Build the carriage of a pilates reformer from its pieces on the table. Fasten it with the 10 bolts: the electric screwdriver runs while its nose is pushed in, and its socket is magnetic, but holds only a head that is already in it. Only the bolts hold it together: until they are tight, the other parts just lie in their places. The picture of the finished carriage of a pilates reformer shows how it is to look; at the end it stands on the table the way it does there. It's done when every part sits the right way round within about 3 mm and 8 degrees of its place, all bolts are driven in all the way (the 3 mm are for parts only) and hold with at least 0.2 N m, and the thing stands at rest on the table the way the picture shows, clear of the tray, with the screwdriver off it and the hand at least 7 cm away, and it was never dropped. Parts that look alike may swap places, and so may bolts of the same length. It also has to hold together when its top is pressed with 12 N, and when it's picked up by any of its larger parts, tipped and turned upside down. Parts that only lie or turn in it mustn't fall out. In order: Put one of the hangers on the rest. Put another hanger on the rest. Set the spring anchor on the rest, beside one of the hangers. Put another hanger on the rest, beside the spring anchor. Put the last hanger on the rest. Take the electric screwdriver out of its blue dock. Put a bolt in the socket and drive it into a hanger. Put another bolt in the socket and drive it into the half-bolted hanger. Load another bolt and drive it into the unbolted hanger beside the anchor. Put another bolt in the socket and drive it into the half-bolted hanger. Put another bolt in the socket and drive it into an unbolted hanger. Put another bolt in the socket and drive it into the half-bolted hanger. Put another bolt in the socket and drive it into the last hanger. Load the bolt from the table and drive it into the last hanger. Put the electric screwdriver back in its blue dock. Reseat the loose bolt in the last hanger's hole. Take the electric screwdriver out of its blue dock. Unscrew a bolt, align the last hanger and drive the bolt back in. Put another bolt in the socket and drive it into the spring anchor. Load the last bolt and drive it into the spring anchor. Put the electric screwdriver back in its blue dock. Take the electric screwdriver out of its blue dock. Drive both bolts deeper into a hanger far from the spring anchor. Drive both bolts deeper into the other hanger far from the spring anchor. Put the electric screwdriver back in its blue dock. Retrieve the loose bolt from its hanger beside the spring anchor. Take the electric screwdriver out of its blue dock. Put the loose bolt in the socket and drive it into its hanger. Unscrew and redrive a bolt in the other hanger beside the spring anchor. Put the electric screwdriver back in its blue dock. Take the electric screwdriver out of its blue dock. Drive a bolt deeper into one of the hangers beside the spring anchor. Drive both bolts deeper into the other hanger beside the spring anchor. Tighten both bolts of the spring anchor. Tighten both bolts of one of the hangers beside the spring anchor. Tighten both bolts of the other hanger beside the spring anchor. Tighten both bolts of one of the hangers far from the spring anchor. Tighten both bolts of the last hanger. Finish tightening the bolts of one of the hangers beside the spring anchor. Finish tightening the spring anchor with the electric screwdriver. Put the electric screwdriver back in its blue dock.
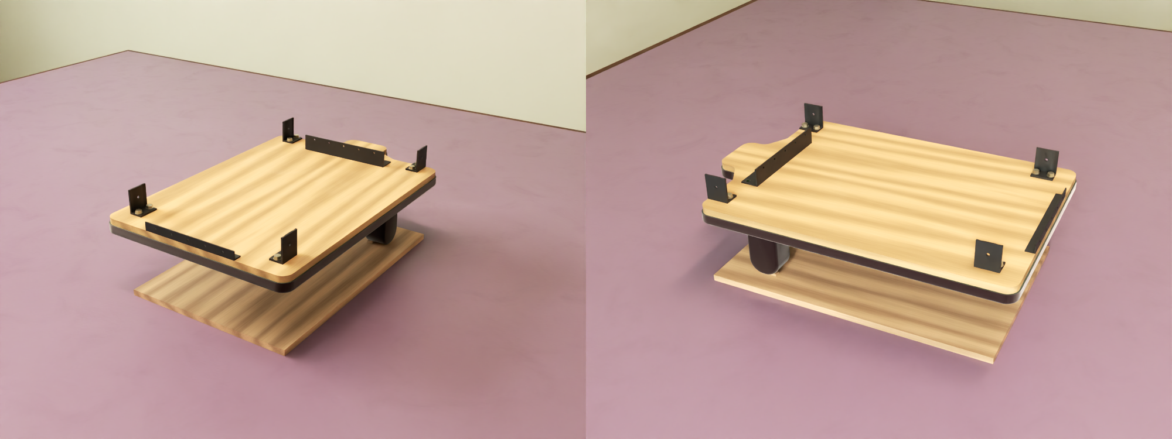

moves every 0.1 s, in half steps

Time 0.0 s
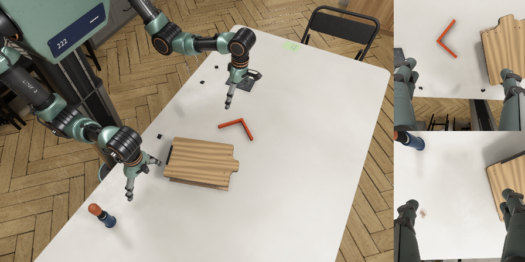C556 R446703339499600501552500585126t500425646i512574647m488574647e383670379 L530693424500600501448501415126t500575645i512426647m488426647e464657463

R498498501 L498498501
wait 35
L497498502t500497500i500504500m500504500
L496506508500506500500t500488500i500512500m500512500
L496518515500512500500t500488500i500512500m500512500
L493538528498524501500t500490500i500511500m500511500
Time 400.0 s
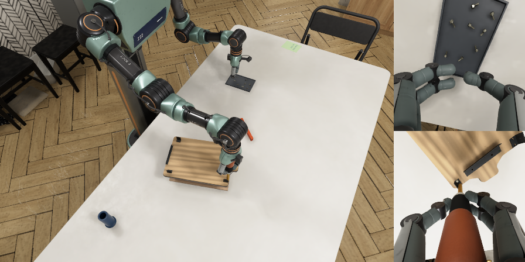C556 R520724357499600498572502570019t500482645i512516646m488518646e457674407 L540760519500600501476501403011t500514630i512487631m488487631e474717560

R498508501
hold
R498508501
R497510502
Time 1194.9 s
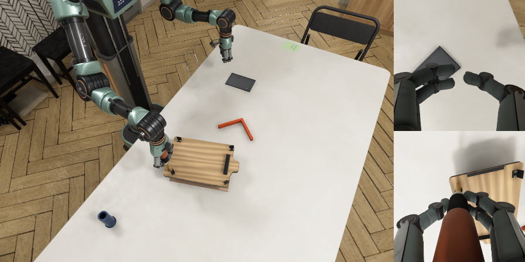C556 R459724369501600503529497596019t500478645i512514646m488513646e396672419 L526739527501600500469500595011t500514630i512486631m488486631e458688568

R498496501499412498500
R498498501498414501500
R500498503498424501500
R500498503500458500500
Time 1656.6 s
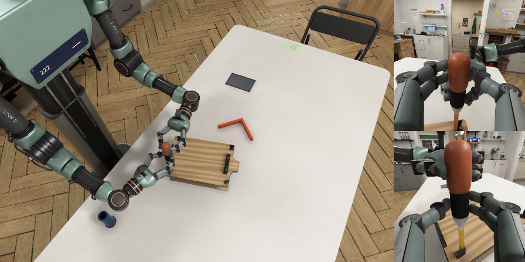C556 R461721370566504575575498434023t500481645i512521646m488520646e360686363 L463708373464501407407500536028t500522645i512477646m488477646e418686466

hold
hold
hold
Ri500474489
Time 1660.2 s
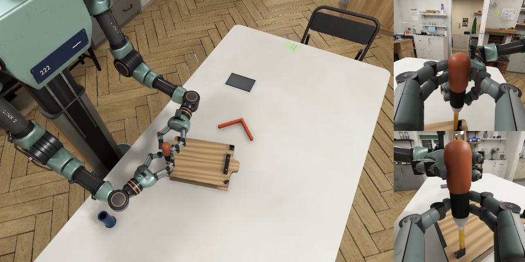C556 R461721370566504575575498434023t500481645i512521646m488520646e360686363 L463708372464501407407500536028t500522645i512477646m488477646e418686466

hold
hold
hold
hold
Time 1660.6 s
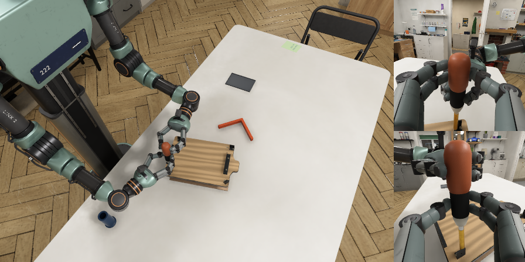C556 R461721370566504575575498434023t500481645i512521646m488520646e360686363 L463708372464501407407500536028t500522645i512477646m488477646e418686466

Lm500528487
hold
hold
hold
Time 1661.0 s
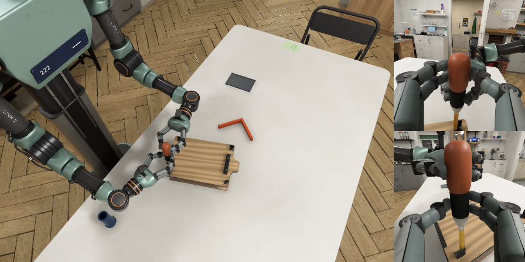C556 R461721370566504575575498434023t500481645i512521646m488520646e360686363 L463708372464501407407500536028t500522645i512477646m488477646e418686466

hold
hold
Rm500474488
hold
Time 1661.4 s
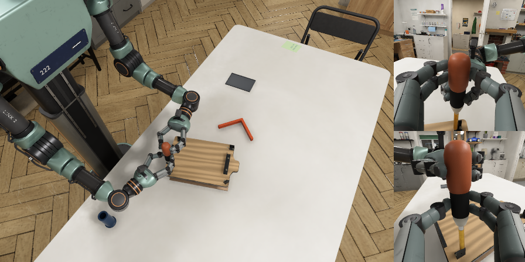C556 R461721370566504575575498434023t500481645i512520646m488520646e360686363 L463708372464501407407500536028t500522645i512477646m488477646e418686466

hold
hold
hold
hold
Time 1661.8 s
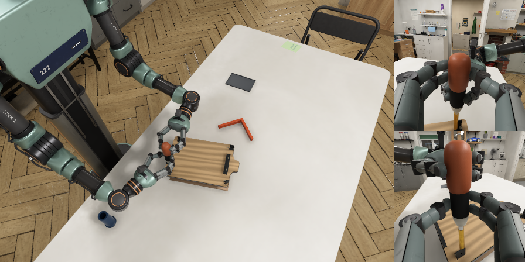C556 R461721370566504575575498434023t500481645i512520646m488520646e360686363 L463708372464501407407500536028t500522645i512477646m488477646e418686466

Rt500532484
R497500500 L498504501
R497504500 L497508502
R497508500i500474488 L497512502
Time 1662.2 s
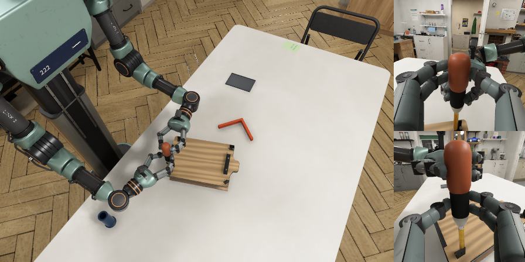C556 R461722370566503575575498434023t500481645i512520646m488520646e360686363 L463709373464500407407500536028t500522645i512477646m488477646e419686466

R497510500 L500514503
R499508498 L500512503
hold
hold
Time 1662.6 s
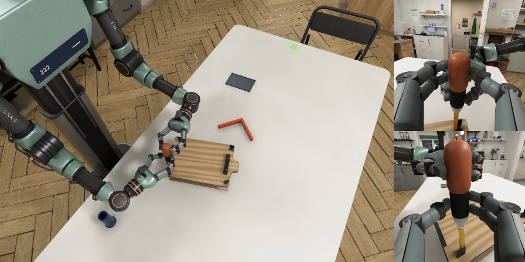C556 R461723370566503575575498434023t500481645i512520646m488520646e361686362 L463710373464500407407500536028t500522645i512477646m488477646e419686466

hold
R497500500
hold
R497496500 L500500503
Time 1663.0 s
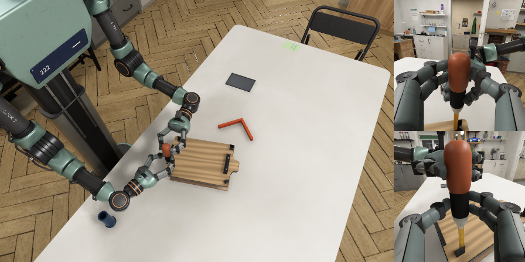C556 R461723370566503575575498434023t500481645i512520646m488520646e361686362 L463710373464500407407500536028t500522645i512477646m488477646e419686466

R497492500 L500496503
R497492500 L500494503
R497492500
L497496502
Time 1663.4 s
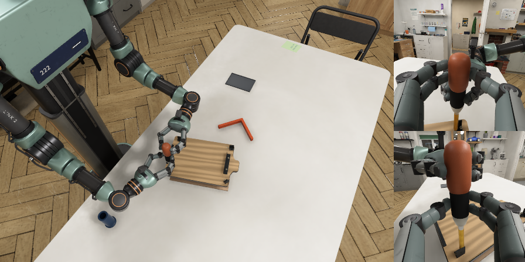C556 R461722370566504575575498434023t500481645i512520646m488520646e360686363 L463709373464501407407500536028t500522645i512477646m488477646e419686466

hold
hold
hold
L500498503
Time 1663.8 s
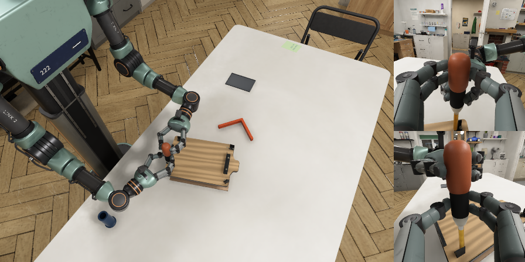C556 R461722370566504575575498434023t500481645i512520646m488520646e360686363 L463709373464501407407500536028t500522645i512477646m488477646e418686466

R497496500
R497498500 L498502501
R497502500 L498504501
R497506500 L500508503
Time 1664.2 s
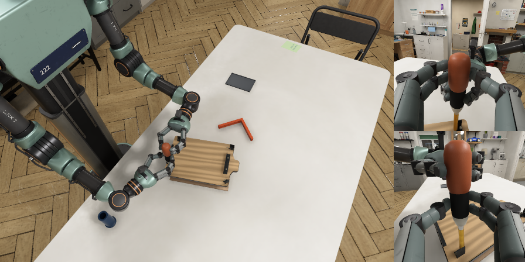C556 R461722370566504575575498434023t500481645i512520646m488520646e360686363 L463709373464501407407500536028t500522645i512477646m488477646e419686466

R497508500 L500510503
R497504500
R497500500
R497494500 L498498501
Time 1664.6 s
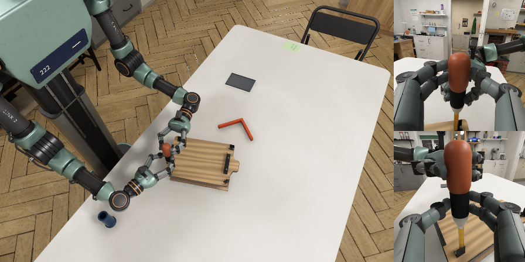C556 R461723370566503575575498434023t500481645i512520646m488520646e361686362 L463710373464500407407500536028t500522645i512477646m488477646e419686466

R496492498 L498494501
R496492498
R497492500 L500496503
hold
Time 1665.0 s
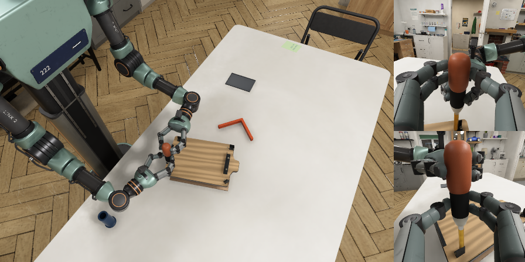C556 R462722370566504575575498434023t500481645i512520646m488520646e360686363 L463709372464501407407500536028t500522645i512477646m488477646e419686466

hold
L497498502
hold
hold
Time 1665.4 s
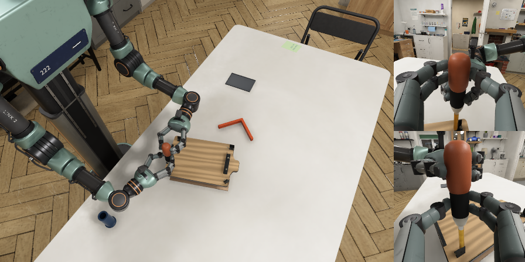C556 R461722370566504575575498434023t500481645i512520646m488520646e360686363 L463709372464501407407500536028t500522645i512477646m488477646e419686466

R497496500
R497498500 L498502501
R497502500 L498506501
R497506500 L497510502
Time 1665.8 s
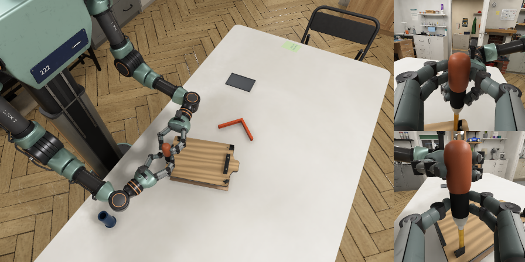C556 R461722370566504575575498434023t500481645i512520646m488520646e361686363 L463709372464500407407500536028t500522645i512477646m488477646e419686466

R497508500 L497510502
L500506503
R499498498
R499494498 L500498503
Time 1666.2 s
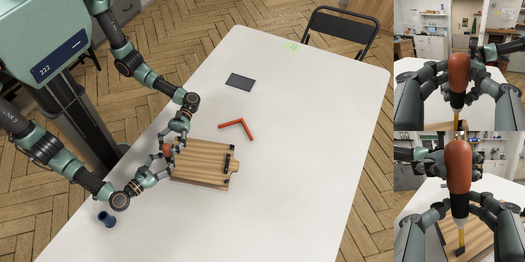C556 R461723370566503575575498434023t500481645i512520646m488520646e361686362 L463710372464500407407500536028t500522645i512477646m488477646e419686466

R497492500 L500494503
R497492500 L498494504
R496494501 L498496504
hold
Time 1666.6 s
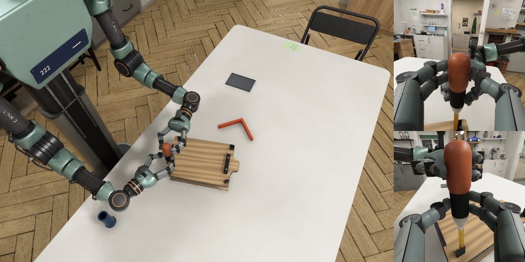C556 R461722370566504575575498434023t500481645i512520646m488520646e360686363 L463709373464501407407500536028t500522645i512477646m488477646e419686466

hold
hold
R497494500
hold
